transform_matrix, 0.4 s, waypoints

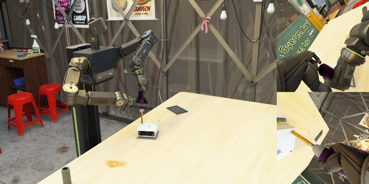R 515 -76 175, 87 38 -31, -43 89 -13, 0, tips 12 40 100, 18 41 104, 3 37 101, -10 38 102, -23 40 91. L 487 -90 256, 1 0 -100, -86 51 0, 32, tips 13 -8 91, 13 -69 92, 5 -37 60, -9 -34 54, -18 -34 48. Base. Camera 1445 -1532 837, -54 78 -31, 83 55 -5
right matrix: -0.232 -0.433 0.871 0.515 -0.245 0.893 0.378 -0.076 -0.941 -0.125 -0.313 0.175; gripper: 0.000; thumb: 0.012 0.040 0.100; index: 0.018 0.041 0.104; middle: 0.003 0.037 0.101; ring: -0.010 0.038 0.102; little: -0.023 0.040 0.091
left matrix: -0.507 -0.862 0.006 0.487 -0.862 0.507 0.003 -0.090 -0.005 -0.004 -1.000 0.256; gripper: 0.032; thumb: 0.013 -0.008 0.091; index: 0.013 -0.069 0.092; middle: 0.005 -0.037 0.060; ring: -0.009 -0.034 0.054; little: -0.018 -0.034 0.048
base: 0.000 0.000 0.000

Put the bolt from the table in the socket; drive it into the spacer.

right matrix: -0.244 -0.431 0.869 0.515 -0.132 0.902 0.411 -0.091 -0.961 -0.015 -0.277 0.175; thumb: 0.019 0.068 0.081; index: 0.016 0.021 0.092; middle: 0.004 0.033 0.099
left matrix: -0.507 -0.862 0.006 0.486 -0.862 0.507 0.004 -0.091 -0.006 -0.003 -1.000 0.264; gripper: 0.031; thumb: 0.013 -0.009 0.091; index: 0.013 -0.069 0.091; middle: 0.005 -0.037 0.063; ring: -0.009 -0.034 0.055; little: -0.018 -0.034 0.049
